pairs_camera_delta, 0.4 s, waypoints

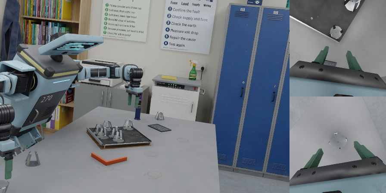R -523 266 1139, -10 98 19, -80 -19 57, 100. L -78 54 2068, -11 97 20, -67 -22 71, 58. Base. Camera 649, 11 -97 -20

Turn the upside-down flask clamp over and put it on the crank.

R: position x=-1 y=+5 z=+1 rotation rx=+0.0 ry=-0.1 rz=+0.0 | L: position x=+0 y=+0 z=+0 | base forward=+0 left=+0 turn_left=+0.0
